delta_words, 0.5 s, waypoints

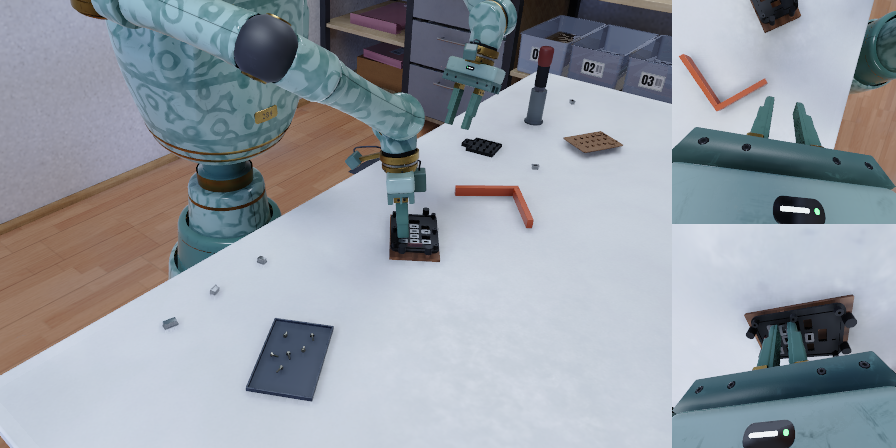R 125 655 968, 9 99 -15, 9 14 99, 11. L 252 545 1201, -28 91 -31, -74 0 67, 28. Base. Camera 1446, 0 55 83, 100 0 0

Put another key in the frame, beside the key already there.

R left 1 away 2 tipaway 4 tipleft 3 close 4 L right 0 B500500500
